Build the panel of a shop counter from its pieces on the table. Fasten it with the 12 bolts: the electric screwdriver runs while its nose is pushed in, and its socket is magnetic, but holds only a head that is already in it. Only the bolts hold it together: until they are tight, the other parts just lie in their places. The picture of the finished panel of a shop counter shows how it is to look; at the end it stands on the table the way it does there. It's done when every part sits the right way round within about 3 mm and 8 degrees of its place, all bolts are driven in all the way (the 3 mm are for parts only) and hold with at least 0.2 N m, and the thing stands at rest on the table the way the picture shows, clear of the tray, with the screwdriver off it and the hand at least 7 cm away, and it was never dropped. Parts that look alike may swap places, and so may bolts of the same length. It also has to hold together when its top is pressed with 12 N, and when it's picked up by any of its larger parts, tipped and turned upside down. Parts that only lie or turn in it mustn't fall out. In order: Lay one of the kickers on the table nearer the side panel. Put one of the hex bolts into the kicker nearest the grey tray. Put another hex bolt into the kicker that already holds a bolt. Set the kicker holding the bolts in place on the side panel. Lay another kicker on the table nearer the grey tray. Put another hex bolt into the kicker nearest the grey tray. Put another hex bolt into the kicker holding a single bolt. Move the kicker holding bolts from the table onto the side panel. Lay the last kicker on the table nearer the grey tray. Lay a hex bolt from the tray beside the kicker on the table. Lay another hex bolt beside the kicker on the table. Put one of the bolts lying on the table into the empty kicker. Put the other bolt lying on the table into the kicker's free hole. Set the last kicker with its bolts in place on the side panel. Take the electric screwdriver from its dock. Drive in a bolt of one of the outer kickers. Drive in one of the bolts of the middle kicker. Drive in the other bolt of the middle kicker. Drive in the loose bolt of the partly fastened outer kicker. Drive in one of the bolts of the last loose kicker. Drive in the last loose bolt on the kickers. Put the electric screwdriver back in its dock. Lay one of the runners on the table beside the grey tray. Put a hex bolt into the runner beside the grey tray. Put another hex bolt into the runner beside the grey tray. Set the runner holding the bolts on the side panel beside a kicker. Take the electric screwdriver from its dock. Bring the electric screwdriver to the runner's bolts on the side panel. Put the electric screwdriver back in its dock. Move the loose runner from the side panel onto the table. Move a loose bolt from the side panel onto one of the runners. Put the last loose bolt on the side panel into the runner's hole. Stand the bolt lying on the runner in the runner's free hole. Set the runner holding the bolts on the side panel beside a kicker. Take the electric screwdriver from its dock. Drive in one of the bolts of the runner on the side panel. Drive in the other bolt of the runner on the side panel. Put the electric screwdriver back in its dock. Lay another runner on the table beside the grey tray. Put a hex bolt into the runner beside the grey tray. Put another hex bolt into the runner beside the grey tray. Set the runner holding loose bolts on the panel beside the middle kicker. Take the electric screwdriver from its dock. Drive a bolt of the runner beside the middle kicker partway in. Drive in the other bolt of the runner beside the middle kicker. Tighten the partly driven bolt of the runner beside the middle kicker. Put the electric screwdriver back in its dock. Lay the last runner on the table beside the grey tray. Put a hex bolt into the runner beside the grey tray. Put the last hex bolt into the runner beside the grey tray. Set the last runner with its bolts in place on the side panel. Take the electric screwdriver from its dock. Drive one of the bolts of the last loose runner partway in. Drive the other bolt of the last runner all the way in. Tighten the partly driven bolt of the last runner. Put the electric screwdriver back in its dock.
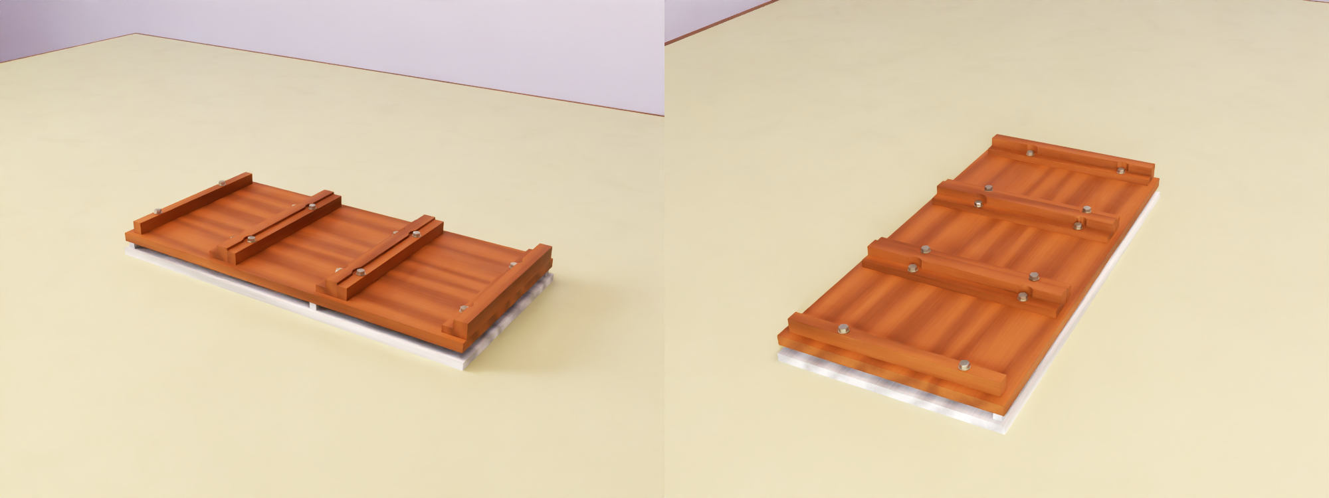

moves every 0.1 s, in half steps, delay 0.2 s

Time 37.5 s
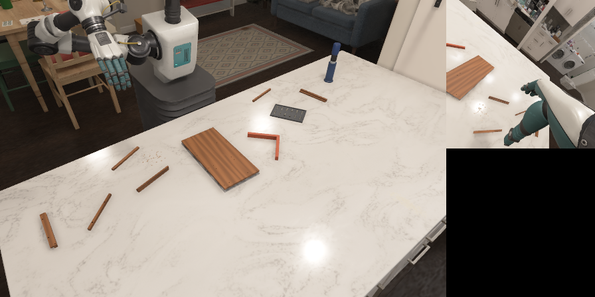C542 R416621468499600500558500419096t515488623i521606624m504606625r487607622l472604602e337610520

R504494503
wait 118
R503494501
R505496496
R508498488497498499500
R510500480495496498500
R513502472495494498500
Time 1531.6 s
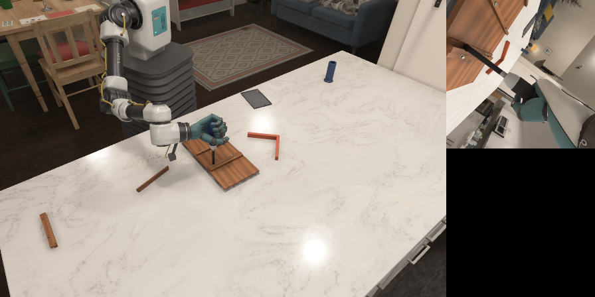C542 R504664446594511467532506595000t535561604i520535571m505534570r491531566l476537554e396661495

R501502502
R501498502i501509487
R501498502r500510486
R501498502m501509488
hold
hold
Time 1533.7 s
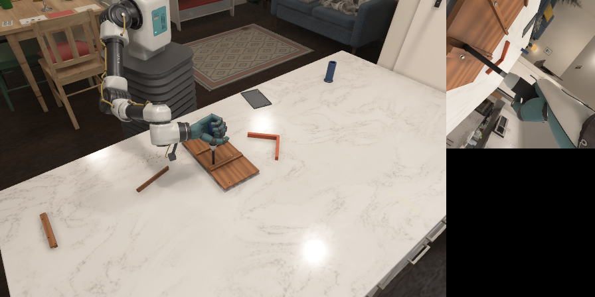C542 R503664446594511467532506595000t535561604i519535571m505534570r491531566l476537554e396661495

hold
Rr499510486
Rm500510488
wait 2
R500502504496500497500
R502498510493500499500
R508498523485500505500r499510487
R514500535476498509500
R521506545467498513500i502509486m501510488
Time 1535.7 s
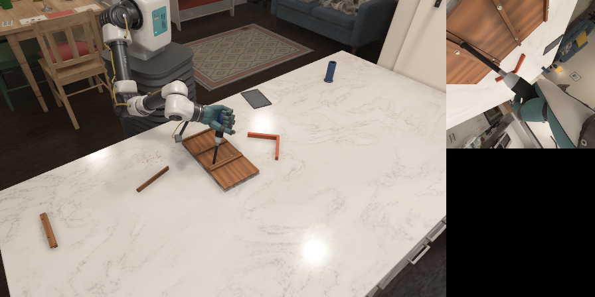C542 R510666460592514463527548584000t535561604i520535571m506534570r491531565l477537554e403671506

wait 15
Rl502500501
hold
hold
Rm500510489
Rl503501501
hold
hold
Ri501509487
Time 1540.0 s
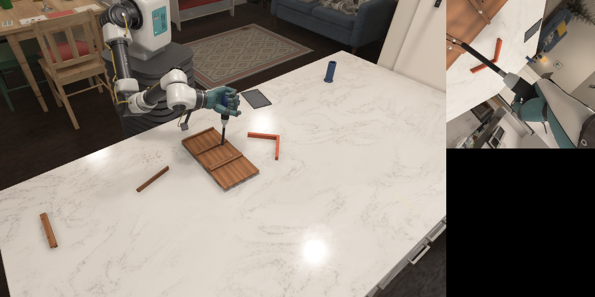C542 R516647467595511470527522594000t535561604i520535571m506534570r491531565l476537554e408667503

R516458521520496491500
R510472513513498494500
R505484506
Rm500509488
hold
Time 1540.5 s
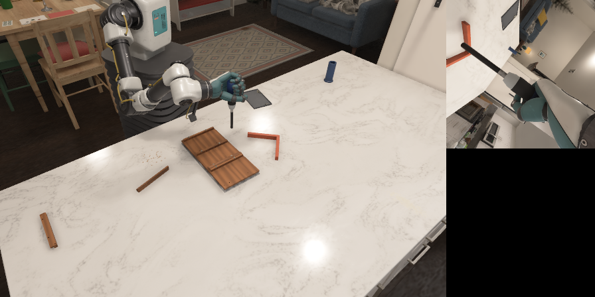C542 R520639471596508474525506597000t535561604i520535571m506534570r491531565l476537554e411666502

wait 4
Rl503501501
B500501500
B501506500
B502513500
R503494507 B503520500
B504527500
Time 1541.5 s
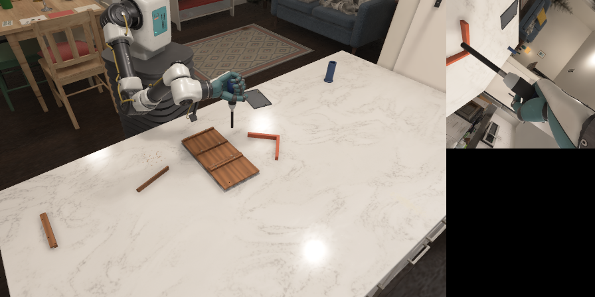C542 R521639472596508474525506597000t535561604i520535571m506534570r491531566l476537555e413666504

B505533499
B506539499
Rr499510487 B507545500
B507550500
B508555500
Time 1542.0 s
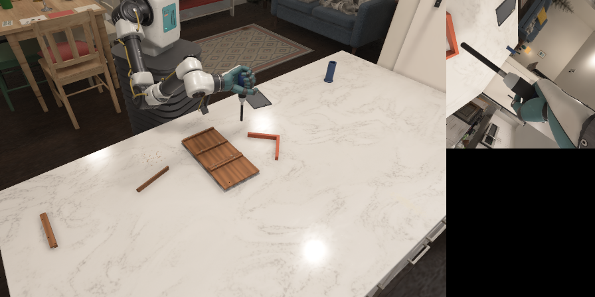C542 R532639485596508474525506597000t535561604i520535571m506534570r491531566l476537555e426666518

B509560499
B510564499
Rl503500500 B510568499
B511570500
B511571500
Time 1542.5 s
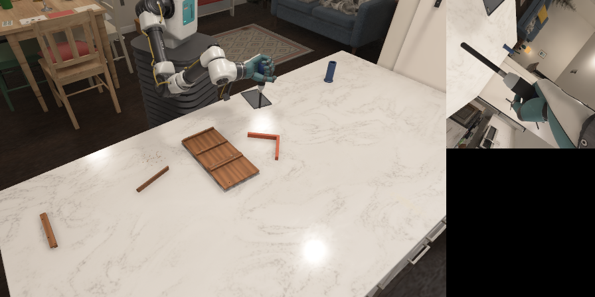C542 R553639508596508474526506596000t535561604i520535571m506534570r491531566l476537555e447666542

B511573500
B511575499
B511574499
B511574499
B511574500
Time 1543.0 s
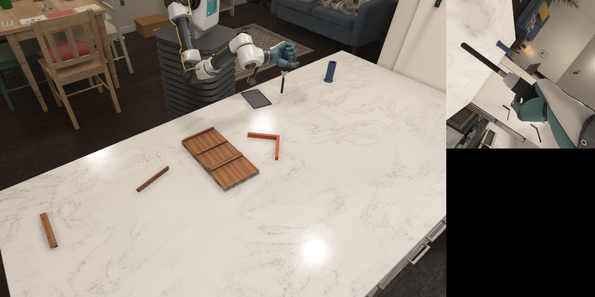C542 R579639537596508474526506596000t535561604i520535571m506534570r491531565l477537554e473665571

B510570500
B510568499
B510566499
Rm499510488 B510562499
B509558500
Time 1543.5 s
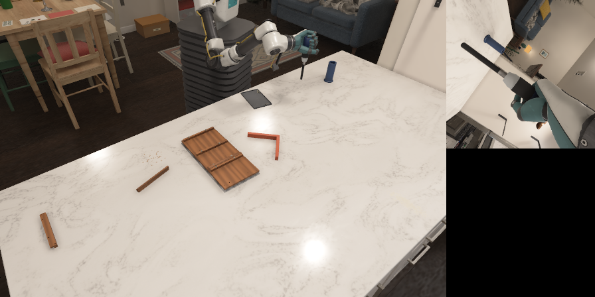C542 R604639564596508473526506596000t535561604i520535571m506534570r491531565l477537554e497665598

B508553500
B507548500
B506541499
B505536499
Rm500510488 B504530500
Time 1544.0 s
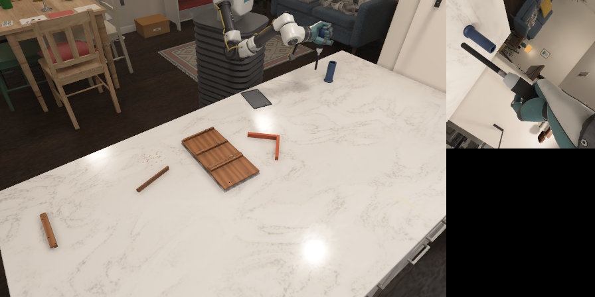C542 R623638585596508473526506596000t535561604i520535571m505534570r491531565l476537554e515665618

Rl503501500 B504524500
B503517500
B501509500
hold
hold
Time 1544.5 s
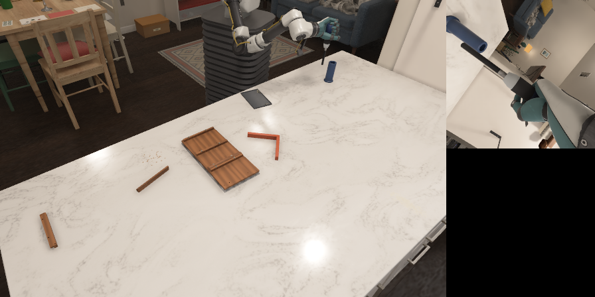C542 R632639595596508473526506596000t535561604i520535571m505534570r491531565l476537554e523665626

hold
hold
hold
hold
hold
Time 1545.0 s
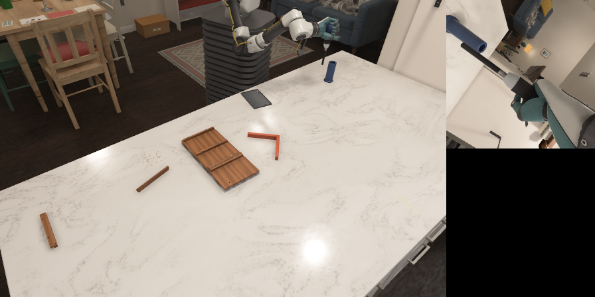C542 R632639595596508473526506596000t535561604i520535571m505534570r491531565l476537554e524665627

hold
hold
hold
hold
hold
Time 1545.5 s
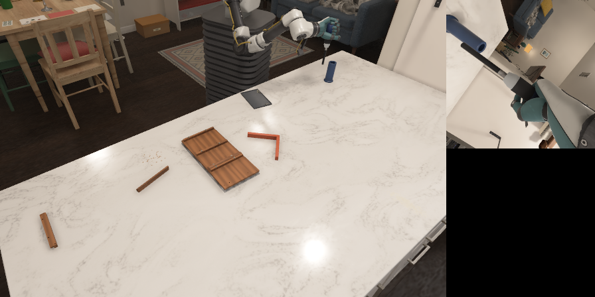C542 R632639595596508473526506596000t535561604i520535571m505534570r491531565l476537554e523665627

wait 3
Rm500510488
hold
Rl503501501
hold
R502494510
R508494518
R517494527501498502500
R521494532
R521494530498498501500
R514494526498498501500
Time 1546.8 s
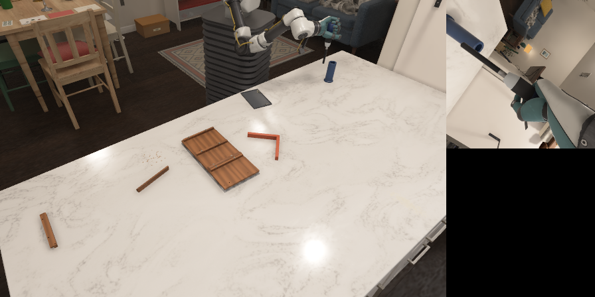C542 R635638600596508474525506597000t535561604i520535571m505534570r491531566l476537555e527667629

R508494516l503500500
hold
hold
hold
hold
hold
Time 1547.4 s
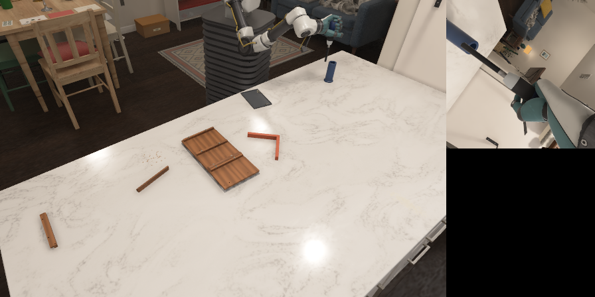C542 R637638602596508475525506597000t535561604i520535571m506534570r491531565l476537554e530668632

hold
hold
Rm500510489
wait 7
Rm500510488
hold
Ri502509487
Rr500510487
hold
hold
Rr499510487
hold
hold
hold
hold
Ri501510487l502501500
hold
hold
hold
hold
hold
R501496506
R507496510
R517498517
R531498523r498510487
R540502530499500503500l502500500
R546502534
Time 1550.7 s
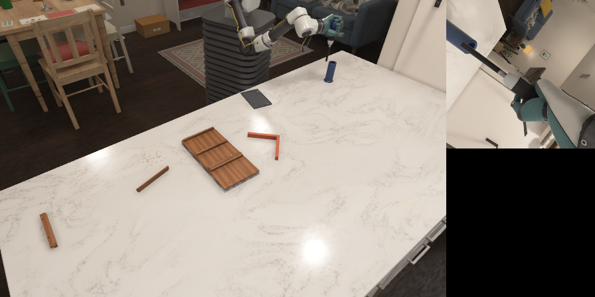C542 R640638604596508475525506597000t535561604i520535571m506534570r491531565l476537554e534668634

R542504533r499510487
R532506527
R521514517
R510524507
R503536501l503500500
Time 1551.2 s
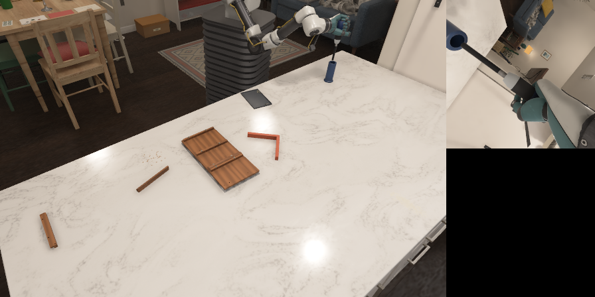C542 R649641610596509475525507597000t535561604i520535571m506534570r491531565l476537554e543669642

R498550501m499510488
R498556501
R499560503
R499556503
R497552504
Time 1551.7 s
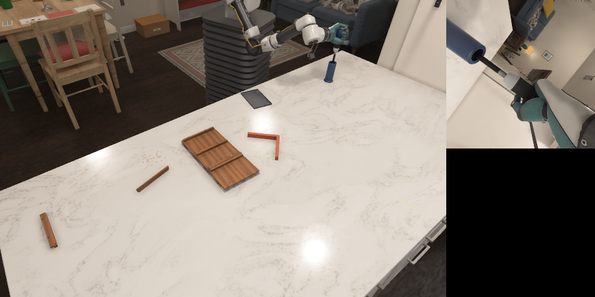C542 R650654610596509475525507597000t535561604i520535571m505534570r491531565l476537554e540672645

R495542504r500510487
R497528504
R499516503
R500504504m500510488
hold
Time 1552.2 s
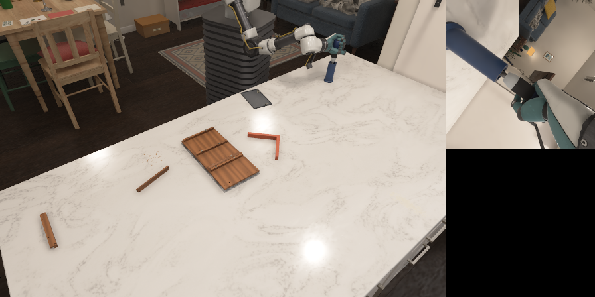C542 R649664610596509475525507597000t535561604i520535571m505534570r491531565l476537554e537675647

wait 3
Rr499510488
hold
hold
R499496503
R499498503
R501502502
R502506504
R502506504
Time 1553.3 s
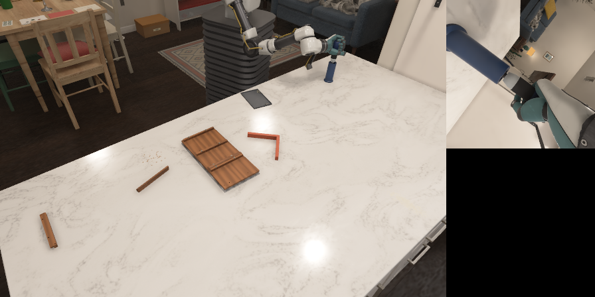C542 R649665610596509475525507597000t535561604i520535571m505534570r491531565l477537554e537675647

R499504503
R498504501
R498504501
R499504503
R499502503m500510488
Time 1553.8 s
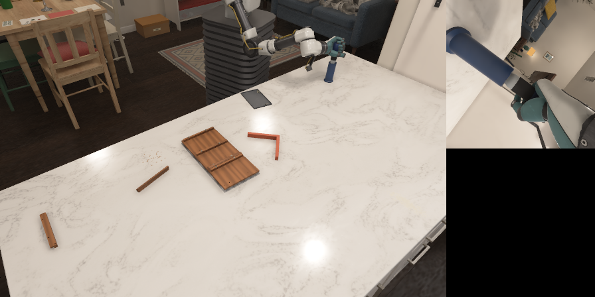C542 R650667610596509475525507597000t535561604i520535571m505534570r491531565l477537554e537675647

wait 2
Rr498510488
Rl502501501
hold
Ri501509487
hold
